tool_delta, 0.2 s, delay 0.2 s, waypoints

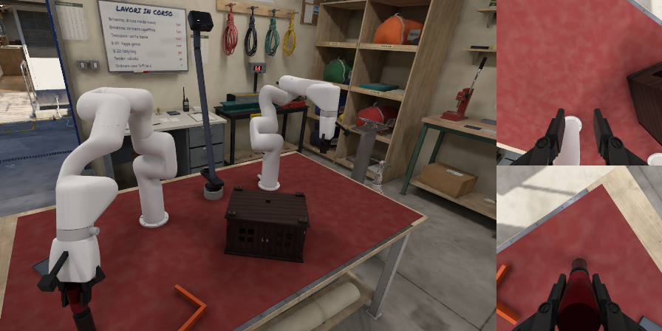R -394 588 460, 0 94 -34, -100 0 1, 36. L 389 442 1193, 5 100 -6, -48 -3 -88, 40. Camera 762, 2 42 91, 100 -5 0

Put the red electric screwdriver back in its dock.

R499500500500499499491 L495449486503492495500
